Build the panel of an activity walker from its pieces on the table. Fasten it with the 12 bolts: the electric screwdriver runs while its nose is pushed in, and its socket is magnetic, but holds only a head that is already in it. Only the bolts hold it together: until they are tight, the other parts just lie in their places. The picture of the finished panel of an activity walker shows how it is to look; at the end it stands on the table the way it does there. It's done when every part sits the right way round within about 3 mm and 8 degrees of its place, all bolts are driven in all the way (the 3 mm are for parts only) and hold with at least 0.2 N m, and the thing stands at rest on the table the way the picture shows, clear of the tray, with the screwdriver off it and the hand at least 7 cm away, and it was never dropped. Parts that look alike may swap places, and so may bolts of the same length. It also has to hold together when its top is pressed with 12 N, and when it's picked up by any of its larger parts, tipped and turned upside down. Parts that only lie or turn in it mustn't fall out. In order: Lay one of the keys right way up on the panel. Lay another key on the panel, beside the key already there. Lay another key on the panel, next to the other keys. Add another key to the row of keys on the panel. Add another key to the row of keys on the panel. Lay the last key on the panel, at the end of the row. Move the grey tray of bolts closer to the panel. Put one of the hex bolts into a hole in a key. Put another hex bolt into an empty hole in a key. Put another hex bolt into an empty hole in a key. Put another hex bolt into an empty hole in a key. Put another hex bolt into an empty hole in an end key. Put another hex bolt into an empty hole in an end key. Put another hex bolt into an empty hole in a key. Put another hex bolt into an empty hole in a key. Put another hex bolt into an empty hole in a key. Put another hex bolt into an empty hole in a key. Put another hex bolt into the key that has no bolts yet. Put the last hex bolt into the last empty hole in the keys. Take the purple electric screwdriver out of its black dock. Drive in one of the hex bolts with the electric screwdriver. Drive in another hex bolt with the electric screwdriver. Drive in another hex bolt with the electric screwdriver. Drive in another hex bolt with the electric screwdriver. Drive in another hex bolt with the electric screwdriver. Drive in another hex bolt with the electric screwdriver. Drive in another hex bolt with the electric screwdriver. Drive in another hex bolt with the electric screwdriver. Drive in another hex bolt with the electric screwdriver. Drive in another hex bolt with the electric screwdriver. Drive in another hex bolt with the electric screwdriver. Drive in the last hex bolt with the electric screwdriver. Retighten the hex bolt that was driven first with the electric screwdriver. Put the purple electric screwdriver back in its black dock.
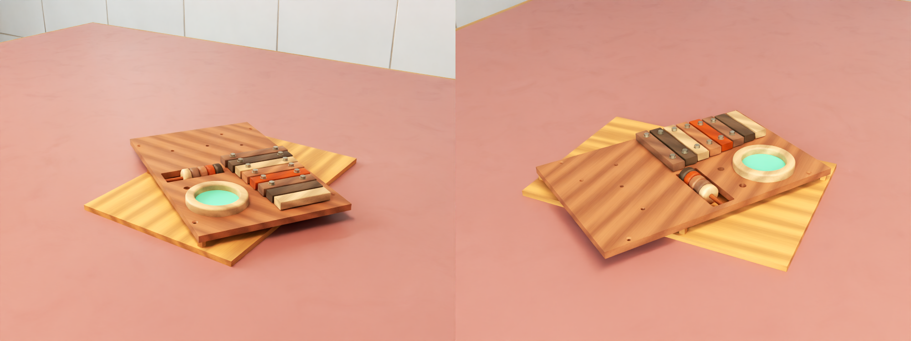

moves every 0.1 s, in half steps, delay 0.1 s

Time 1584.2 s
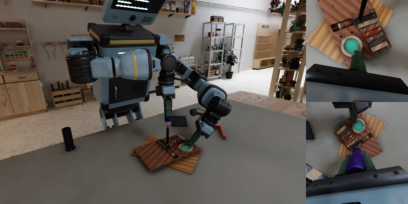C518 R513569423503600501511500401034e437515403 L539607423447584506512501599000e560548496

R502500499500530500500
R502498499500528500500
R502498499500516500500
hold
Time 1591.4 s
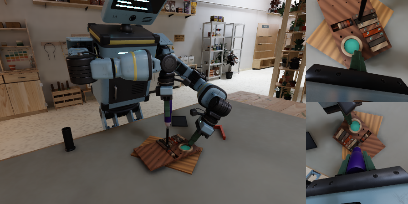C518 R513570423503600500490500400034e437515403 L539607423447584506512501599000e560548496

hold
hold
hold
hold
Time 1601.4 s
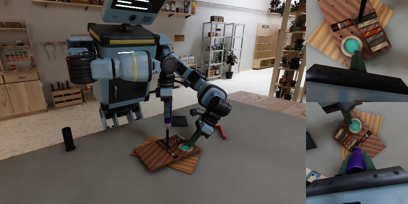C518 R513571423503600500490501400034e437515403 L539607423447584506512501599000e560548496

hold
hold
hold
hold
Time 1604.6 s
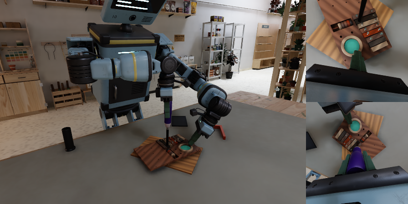C518 R513571423503600500490501400034e437515403 L539607423447584506512501599000e560548496

hold
hold
hold
hold
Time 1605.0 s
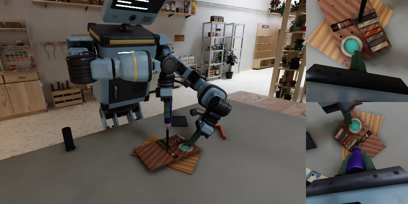C518 R513571423503600500490501400034e437515403 L539607423447584506512501599000e560548496

hold
hold
hold
hold
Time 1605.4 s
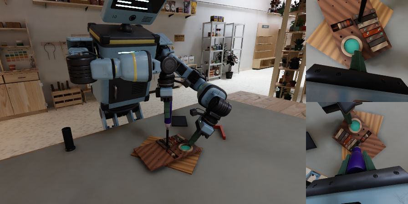C518 R513571423503600500490501400034e437515403 L539607423447584506512501599000e560548496

hold
hold
hold
hold
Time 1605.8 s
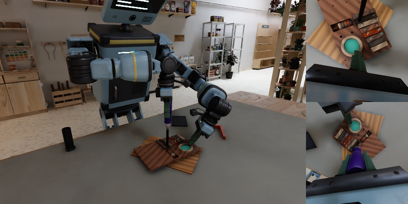C518 R513571423503600500490501400034e437515403 L539607423447584506512501599000e560548496

hold
hold
hold
hold
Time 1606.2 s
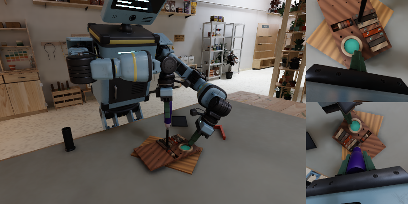C518 R513571423503600500490501400034e437515403 L539607423447584506512501599000e560548496

hold
hold
hold
hold
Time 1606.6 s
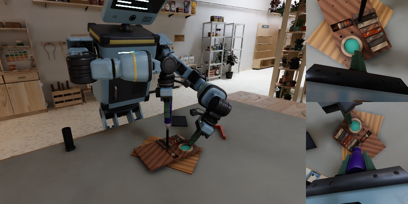C518 R513571423503600500490501400034e437515403 L539607423447584506512501599000e560548496

hold
hold
hold
hold
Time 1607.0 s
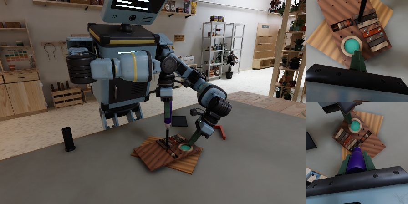C518 R513571423503600500490501400034e437515403 L539607423447584506512501599000e560548496

hold
hold
hold
hold
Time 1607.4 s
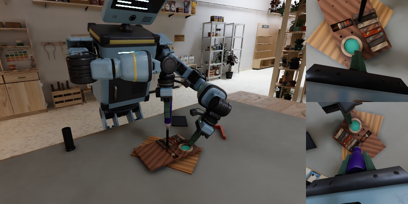C518 R513571423503600500490501400034e437515403 L539607423447584506512501599000e560548496

hold
hold
hold
hold
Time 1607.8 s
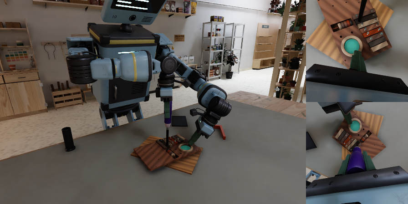C518 R513571423503600500490501400034e437515403 L539607423447584506512501599000e560548496

hold
hold
hold
hold
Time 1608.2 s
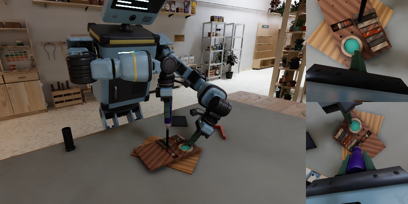C518 R513571423503600500490501400034e437515403 L539607423447584506512501599000e560548496

hold
hold
hold
hold
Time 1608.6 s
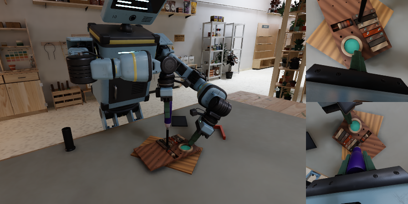C518 R513571423503600500490501400034e437515403 L539607423447584506512501599000e560548496

hold
hold
hold
hold
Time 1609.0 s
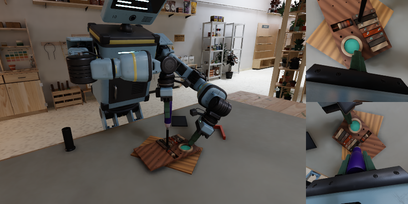C518 R513571423503600500490501400034e437515403 L539607423447584506512501599000e560548496

hold
hold
hold
hold
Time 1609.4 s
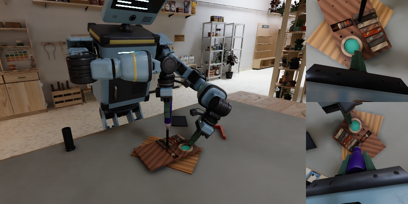C518 R513571423503600500490501400034e437515403 L539607423447584506512501599000e560548496

hold
hold
hold
hold
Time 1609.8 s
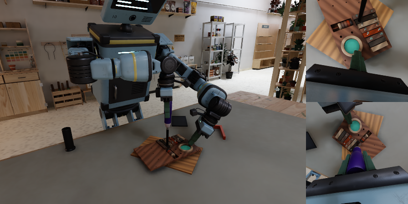C518 R513571423503600500490501400034e437515403 L539607423447584506512501599000e560548496

hold
hold
hold
hold
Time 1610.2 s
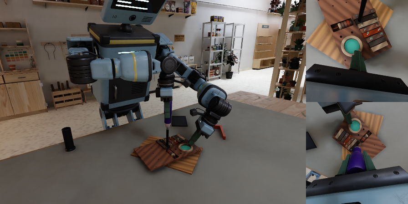C518 R513571423503600500490501400034e437515403 L539607423447584506512501599000e560548496

hold
hold
hold
R502496499
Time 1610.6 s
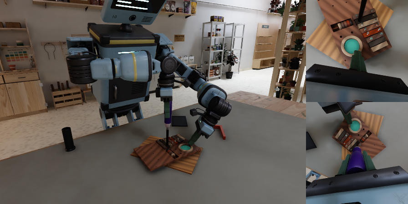C518 R513571423503600500490501400034e437515403 L539607423447584506512501599000e560548496

R502494499
R502492499
R502490499
R502490499
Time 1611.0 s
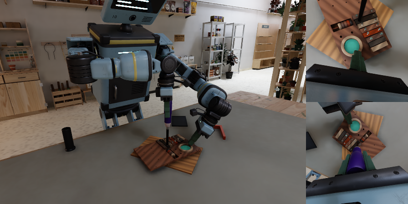C518 R513570423503600500490500400034e437515403 L539607423447584506512501599000e560548496

R502492499500496500500
R500496500500490500500
R501498502500482500500
R501498502501470502500
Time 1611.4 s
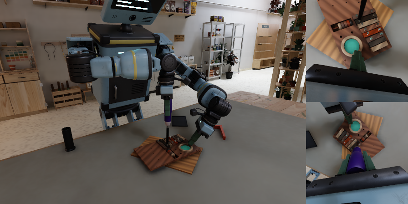C518 R513569423503600500495500400034e437514403 L539607423447584506512501599000e560548496

R501498504501460502500
R501498504500454500500
R500498503500452500500
R500498503500452500500
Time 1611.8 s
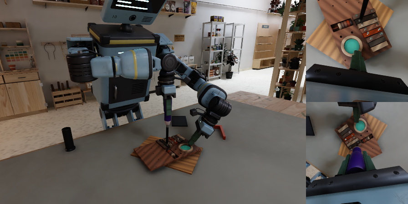C518 R513568424502600501527501404034e438514403 L539607423447584506512501599000e560548496

R501498504500454500500
R502498503500454500500
R501498502500454500500
R500498503500456500500
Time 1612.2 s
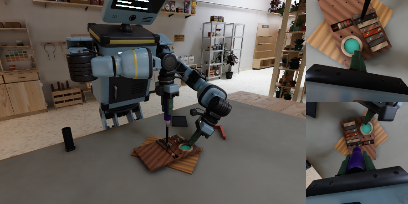C518 R513568425502600502559500419034e438513404 L539607423447584506512501599000e560548496

R500498503500466500500
R501498502500476500500
R501498502500486500500
hold
